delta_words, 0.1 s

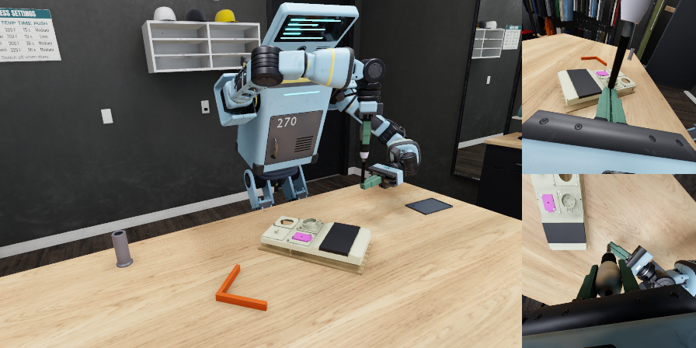R 326 218 979, 0 100 0, 26 0 97, 34. L 335 379 985, -87 19 -45, -46 0 89, 1. Base. Camera 1294, -2 31 95, 100 5 0

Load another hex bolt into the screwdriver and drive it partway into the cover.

R up 1 tipaway 0 close 34 L right 0 open 15 B500500500
